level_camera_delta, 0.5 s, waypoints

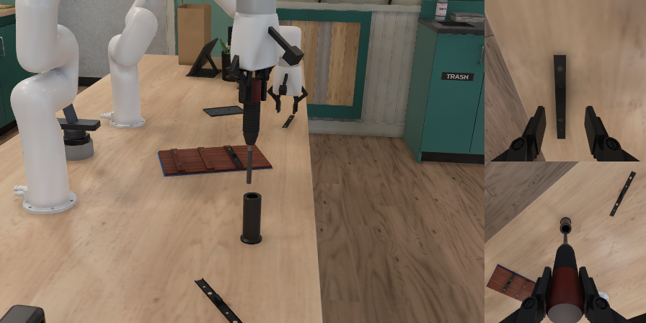R 26 259 1043, -1 100 2, -65 1 -76, 34. L 172 524 1876, 0 100 -1, -97 1 26, 50. Camera 593, 1 37 93, 100 -2 0

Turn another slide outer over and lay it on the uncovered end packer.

R506568496500508499466 L500500500
